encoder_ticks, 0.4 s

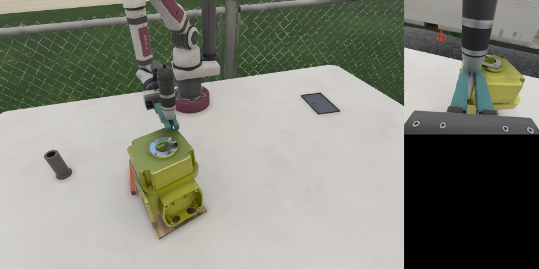R joints 42 34 144 98 97 -31, 409 -113 206, 97 18 -14, 19 -98 6, 10. Camera 866 -125 561, -74 15 -65, 22 97 -4
2523,2439,3690,3160,3147,1690,10

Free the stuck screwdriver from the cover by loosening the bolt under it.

2524,2438,3691,3160,3141,1695,0
